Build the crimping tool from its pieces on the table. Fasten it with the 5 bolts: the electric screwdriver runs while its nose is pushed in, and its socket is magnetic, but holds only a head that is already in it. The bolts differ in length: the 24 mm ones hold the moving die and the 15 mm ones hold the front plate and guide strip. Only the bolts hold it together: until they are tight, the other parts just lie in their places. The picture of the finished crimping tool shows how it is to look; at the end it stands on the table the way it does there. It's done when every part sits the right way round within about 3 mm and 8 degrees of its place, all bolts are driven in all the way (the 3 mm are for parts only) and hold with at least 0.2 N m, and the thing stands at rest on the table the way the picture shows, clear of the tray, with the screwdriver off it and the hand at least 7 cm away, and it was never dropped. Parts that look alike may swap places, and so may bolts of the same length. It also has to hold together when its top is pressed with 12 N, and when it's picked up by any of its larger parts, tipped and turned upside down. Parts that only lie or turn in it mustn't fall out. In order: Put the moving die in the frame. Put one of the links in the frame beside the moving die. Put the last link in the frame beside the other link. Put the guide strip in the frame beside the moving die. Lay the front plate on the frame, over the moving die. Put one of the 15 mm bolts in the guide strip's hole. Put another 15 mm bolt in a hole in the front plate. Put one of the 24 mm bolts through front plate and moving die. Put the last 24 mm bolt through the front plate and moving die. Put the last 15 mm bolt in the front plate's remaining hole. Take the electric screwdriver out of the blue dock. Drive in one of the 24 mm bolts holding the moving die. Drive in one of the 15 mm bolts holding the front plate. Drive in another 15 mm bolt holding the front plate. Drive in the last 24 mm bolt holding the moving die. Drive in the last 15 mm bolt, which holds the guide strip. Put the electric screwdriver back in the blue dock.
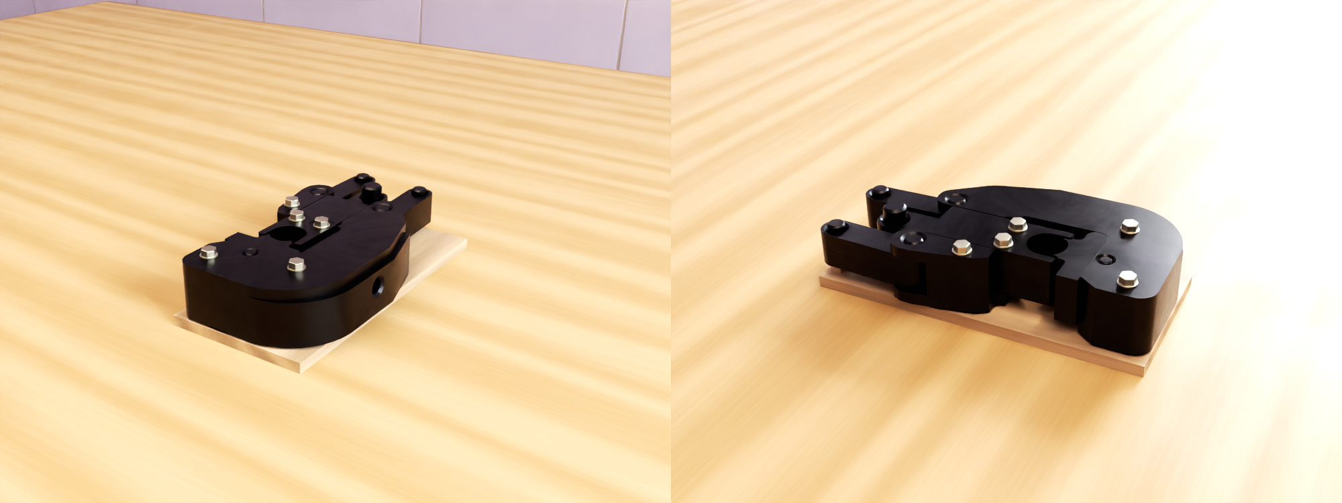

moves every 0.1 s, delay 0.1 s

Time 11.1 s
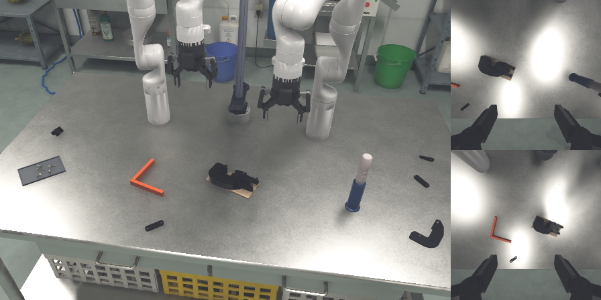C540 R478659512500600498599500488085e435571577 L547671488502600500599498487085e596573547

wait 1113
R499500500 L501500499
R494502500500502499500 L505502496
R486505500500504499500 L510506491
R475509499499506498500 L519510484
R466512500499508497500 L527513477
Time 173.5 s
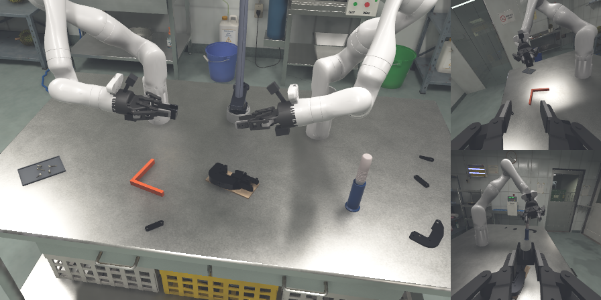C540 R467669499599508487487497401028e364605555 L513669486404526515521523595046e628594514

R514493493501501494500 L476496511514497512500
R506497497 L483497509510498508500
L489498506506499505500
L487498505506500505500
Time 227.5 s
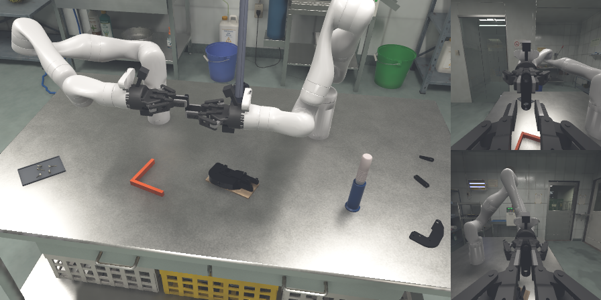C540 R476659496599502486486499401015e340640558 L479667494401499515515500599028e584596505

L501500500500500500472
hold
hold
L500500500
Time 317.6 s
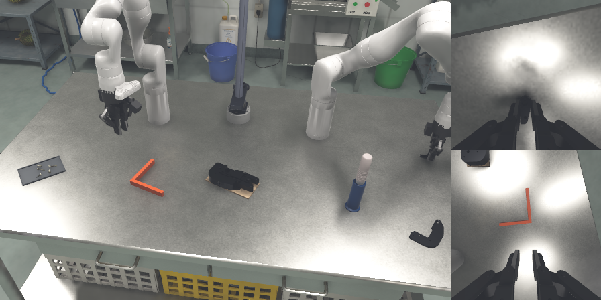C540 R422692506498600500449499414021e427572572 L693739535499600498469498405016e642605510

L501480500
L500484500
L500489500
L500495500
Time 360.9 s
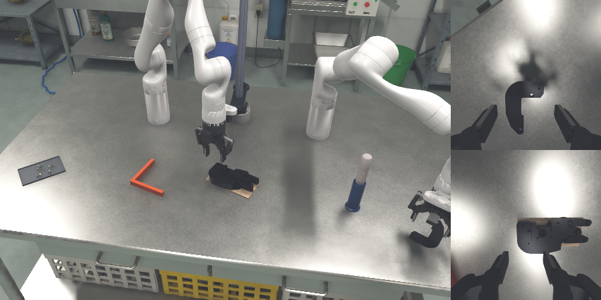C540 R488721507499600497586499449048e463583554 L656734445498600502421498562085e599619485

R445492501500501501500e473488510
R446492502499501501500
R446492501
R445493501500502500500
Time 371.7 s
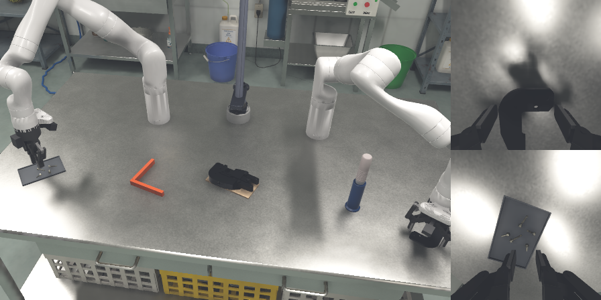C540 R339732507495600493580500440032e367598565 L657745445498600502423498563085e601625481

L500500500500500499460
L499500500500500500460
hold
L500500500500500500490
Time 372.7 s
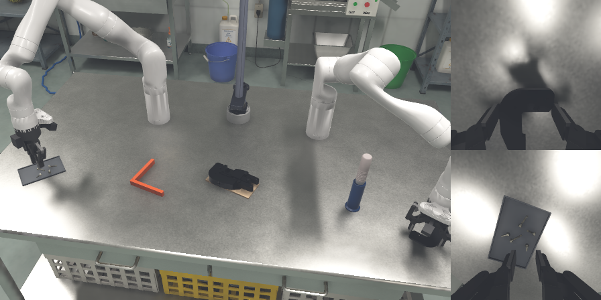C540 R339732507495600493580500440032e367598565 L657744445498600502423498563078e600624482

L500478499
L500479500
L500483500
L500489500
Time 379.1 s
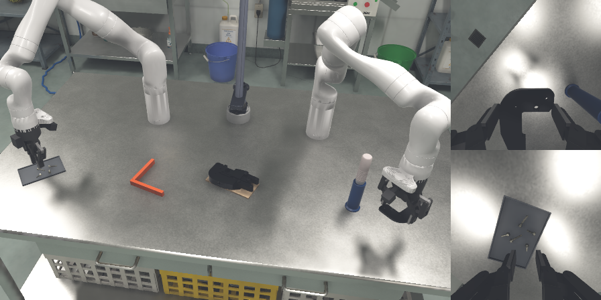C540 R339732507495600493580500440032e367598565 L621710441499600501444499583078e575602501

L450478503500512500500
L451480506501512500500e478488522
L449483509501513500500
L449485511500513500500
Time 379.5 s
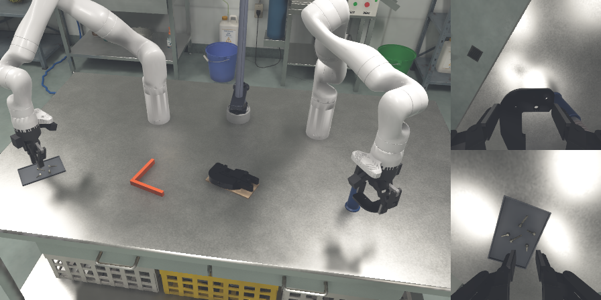C540 R339732507495600493580500440032e367598565 L600702442500600502460498592078e565597510

L449488513500512500500e480489525
L448490514500512500500
L448494517501513500500
L450495519500513500500e483492525
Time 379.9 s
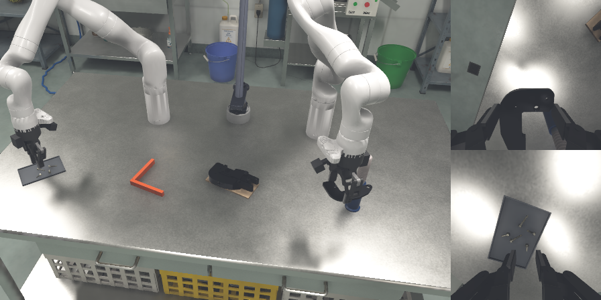C540 R339732507495600493580500440032e366598565 L578697448500600502477498597078e558592520

L450499522500513500500
L450502524500513500500
L452505526500512500500
L453507528500512500500e485496524
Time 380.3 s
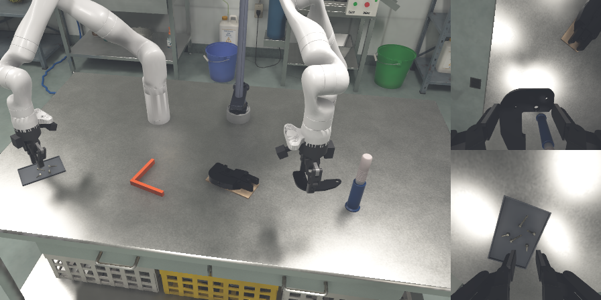C540 R339732507495600493580500440032e366598565 L558698456500600502496498600078e552590530

L455509530500512500500
L457514532501512500500
L458515533500511500500
L459516533500511500500e486500522
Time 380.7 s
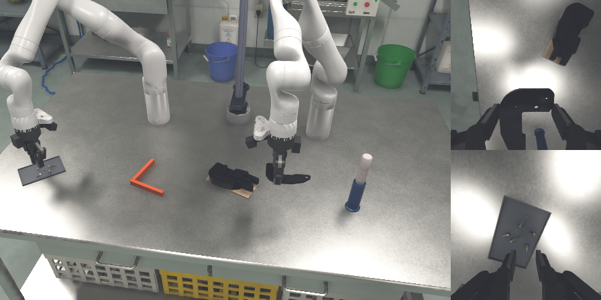C540 R339732507495600493580500440032e366598565 L539702469501600502513498599078e546588539

L460517533500511500500
L462519532500510500500
L463520533500510501500
L465522536500510500500e485505518
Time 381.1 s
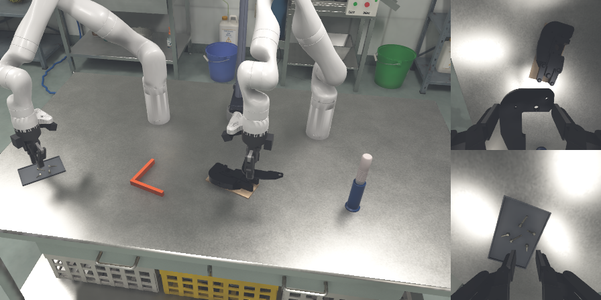C540 R339732507495600493580500440032e367598565 L523710482501600502528498596078e540590547

L466523536500510500500
L468524536500510500500
L470524534500509501500
L472525533500508500500e482510515
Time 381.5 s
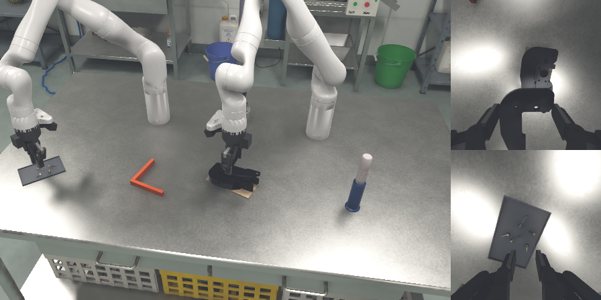C540 R339732507495600493580500440032e367598565 L509720496502600502541498591078e533593553

L477524526499506500500
L483522519500505500500
L491517510500503501500
L496512504
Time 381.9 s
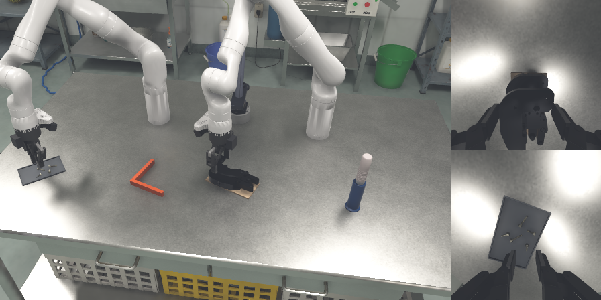C540 R339732507495600493580500440032e367598565 L500730506502600501549498587078e527597556

L499506501
L500502500
hold
hold
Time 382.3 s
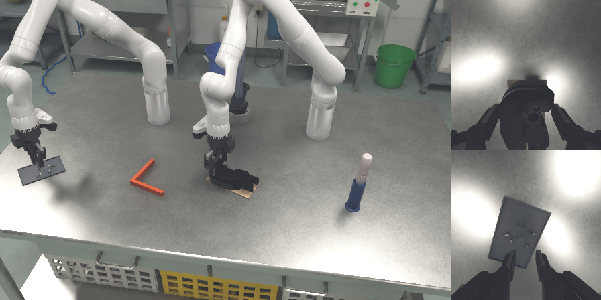C540 R339732507495600493580500440032e367598565 L499733507501600501549498587078e526598555

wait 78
L500500500
L500503500
L501507500500501500500
L501508500
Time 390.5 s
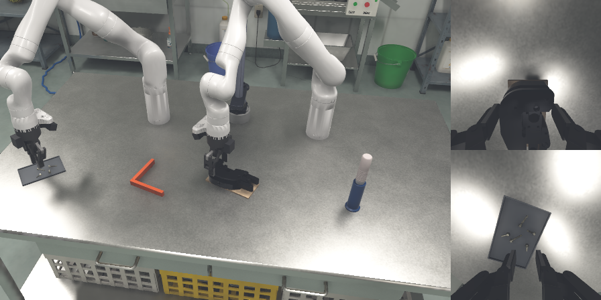C540 R339732507495600493580500440032e367598565 L499734507501600501550498587078e526598555

L500505499
L499502500
L500501500
L501501501
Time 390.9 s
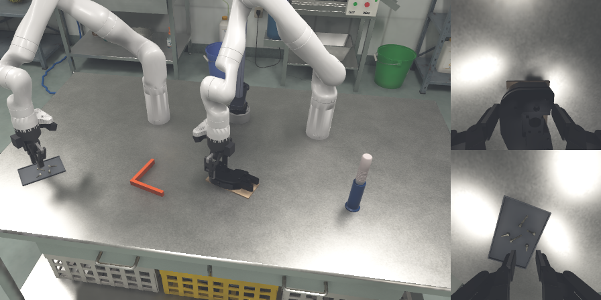C540 R339732507495600493580500440032e367598565 L499736506501600501550498586078e525599554

hold
hold
L501502500
hold
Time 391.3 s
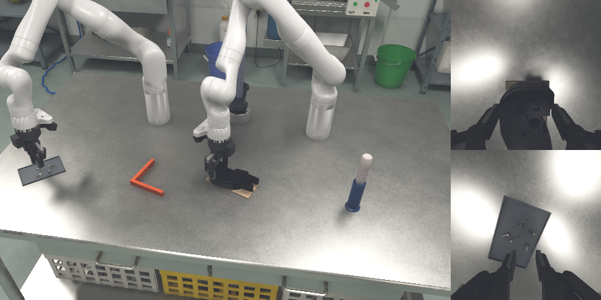C540 R339732507495600493580500440032e367598565 L500737507501600501550498586078e525599554

L500501499
hold
hold
hold
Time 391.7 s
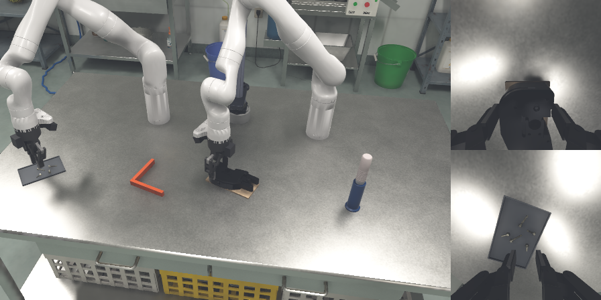C540 R339732507495600493580500440032e367598565 L500737506501600501550498587078e525599553

hold
hold
hold
hold
L500501500
L500502500
L500502500
L500502500
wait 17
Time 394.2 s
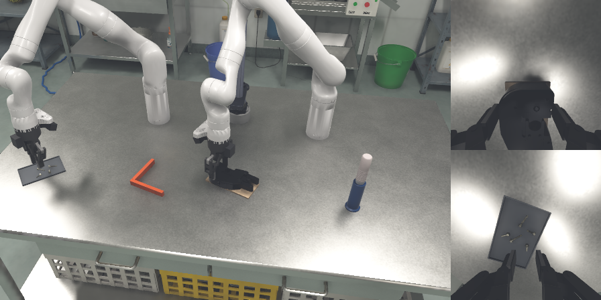C540 R339732507495600493580500440032e367598565 L500738506501600502550498587078e525600553

hold
hold
hold
hold
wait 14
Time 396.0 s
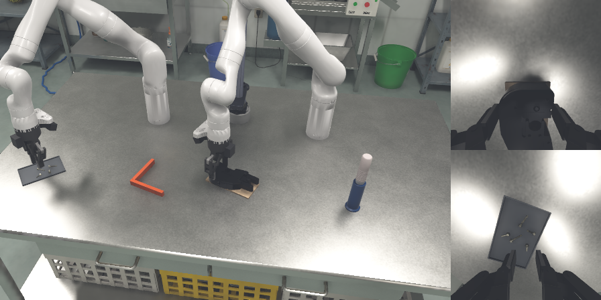C540 R339732507495600493580500440032e367598565 L500738506501600501550498586078e525600553

hold
hold
hold
hold
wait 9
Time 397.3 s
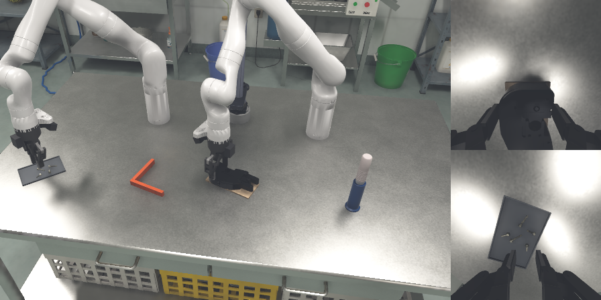C540 R339732507495600493580500440032e367598565 L500738506501600501550498586078e525600553

hold
hold
hold
hold
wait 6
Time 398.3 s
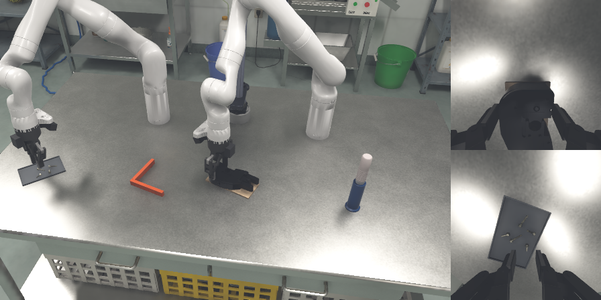C540 R339732507495600493580500440032e367598565 L500738506501600501550498586078e525600553

hold
hold
hold
hold
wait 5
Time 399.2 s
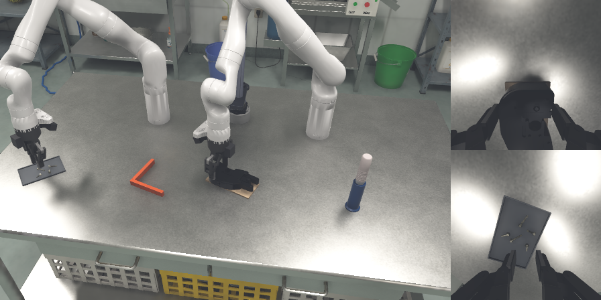C540 R339732507495600493580500440032e367598565 L500738506501600501550498586078e525600553

hold
hold
hold
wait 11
L500502500500500499514
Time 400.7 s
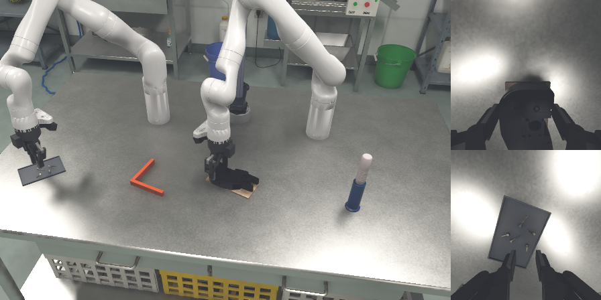C540 R339732507495600493580500440032e367598565 L500738506501600501550498586078e525600553

hold
hold
hold
L499498500
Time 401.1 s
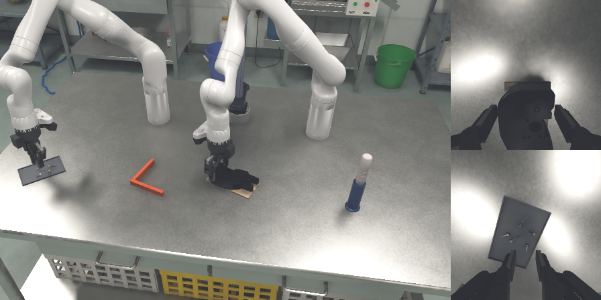C540 R339732507495600493580500440032e367598565 L500738506502600501550498586085e524600553

L499496500
L500492500
L501486500e505494507
L504481499500499500500
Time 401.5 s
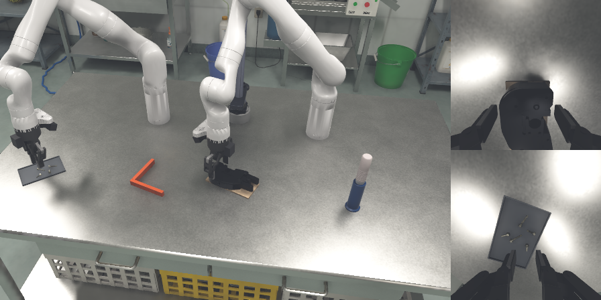C540 R339732507495600493580500440032e367598565 L500735506502600501550498586085e525599555

L510478497500497500500
L520477493500494500500
L531477491500491500500
L540477488500489500477e524481500
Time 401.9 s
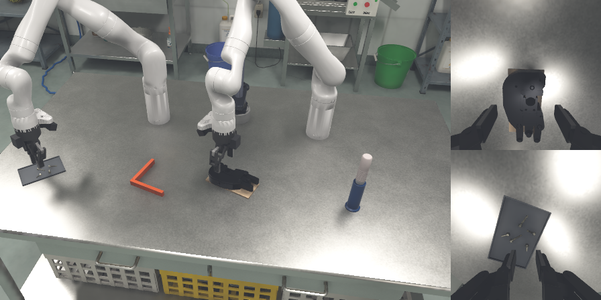C540 R339732507495600493580500440032e366598565 L508726504501600501543498590085e533592556

L546477487500488500500
L549477486500487500500
L549477485500487500500e527484498
L548478486501487500500
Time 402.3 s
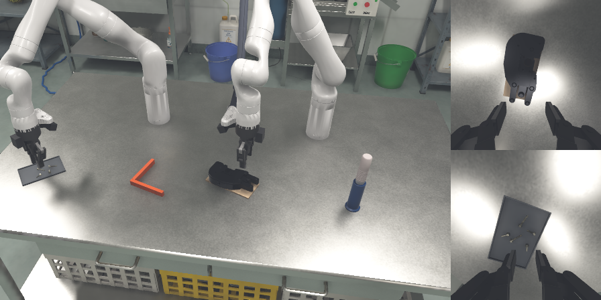C540 R339732507495600493580500440032e366598565 L527716499500600501526499596062e545584556

L549478485501486499500
L549477485500486499500
L548476486500487499500e523489501
L549476486500487499500
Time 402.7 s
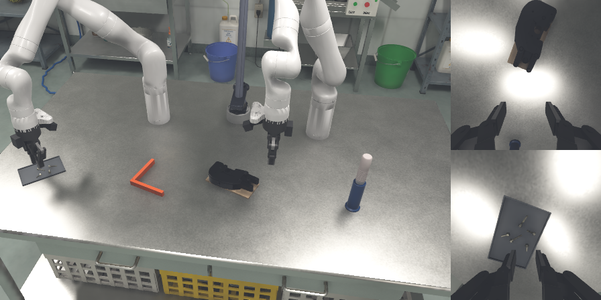C540 R339732507495600493580500440032e366598565 L547706493500600502507498600062e556579555

L549477486500487499500
L548476485500486500500e519494497
L548477485501486500500
L549477485501487499500
